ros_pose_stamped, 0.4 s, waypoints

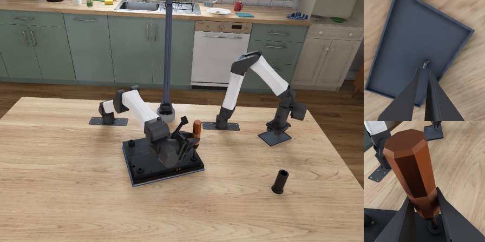R 369 136 170, -52 77 -37, 83 56 -1, 31. L 149 584 30, 0 1 -100, 73 69 1, 13. Camera 1206 47 850, -81 3 -58, 0 100 5
right_pose: {position: {x: 0.3693, y: 0.1364, z: 0.1700}, orientation: {x: -0.391, y: -0.729, z: -0.262, w: 0.497}}
right_gripper: {position: 0.0314}
left_pose: {position: {x: 0.1493, y: 0.5836, z: 0.0297}, orientation: {x: 0.396, y: 0.918, z: 0.004, w: 0.000}}
left_gripper: {position: 0.0135}

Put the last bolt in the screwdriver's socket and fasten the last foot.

right_pose: {position: {x: 0.3696, y: 0.1365, z: 0.1701}, orientation: {x: -0.396, y: -0.727, z: -0.265, w: 0.494}}
right_gripper: {position: 0.0215}
left_pose: {position: {x: 0.1490, y: 0.5829, z: 0.0260}, orientation: {x: 0.396, y: 0.918, z: 0.002, w: 0.000}}
